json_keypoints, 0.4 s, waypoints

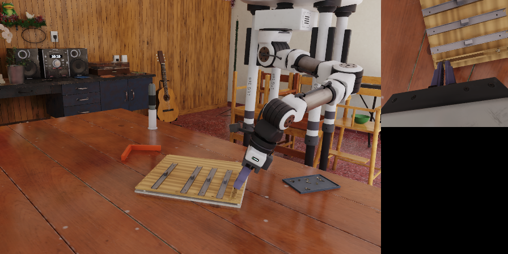R 783 169 57, 16 -37 -91, -92 -39 0, 6. Base. Camera 1498 557 439, -76 -60 -27, -62 78 2
{"arm": {"points": [763.7, 213.6, 166.6, 794.9, 174.1, 56.8, 770.9, 163.8, 56.8]}, "base": [0.0, 0.0, 0.000]}

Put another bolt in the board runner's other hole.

{"arm": {"points": [763.8, 212.4, 160.0, 793.6, 172.4, 50.2, 772.2, 163.3, 50.2]}, "base": [0.1, 0.0, 0.000]}
